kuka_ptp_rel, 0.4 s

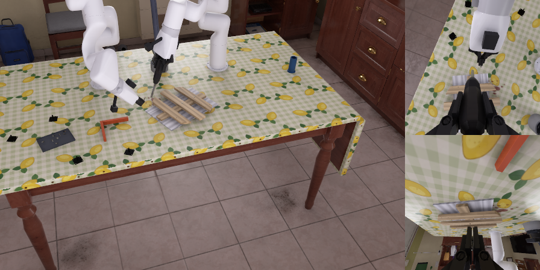R joints 2 6 -2 133 44 63 46, 447 -200 885, -18 61 -77, -96 -28 0, 2. L joints 34 5 10 105 12 53 -30, 450 -90 1058, 8 -33 -94, -93 -36 4, 31. Camera 1942 -414 1961, -72 25 -65, 31 95 3

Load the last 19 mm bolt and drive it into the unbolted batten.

R: GRIP(0.0)
L: PTP_REL {A1 0.67, A2 1.89, A3 0.29, A4 -0.82, A5 -1.36, A6 -1.42, A7 1.75}
L: GRIP(0.0)
